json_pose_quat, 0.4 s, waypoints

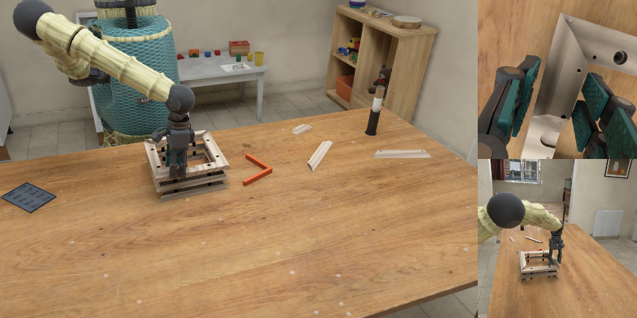R 760 17 110, 0 -12 -99, -100 -1 0, 43. Base. Camera 1810 -151 816, -79 28 -54, 33 94 1
{"arm": {"position": [0.760, 0.017, 0.110], "rotation": [0.043, 0.708, -0.704, 0.041], "gripper": 0.043}, "base": [0.000, 0.000, 0.000]}

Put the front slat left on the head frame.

{"arm": {"position": [0.760, 0.017, 0.105], "rotation": [0.001, 0.709, -0.705, 0.001]}}
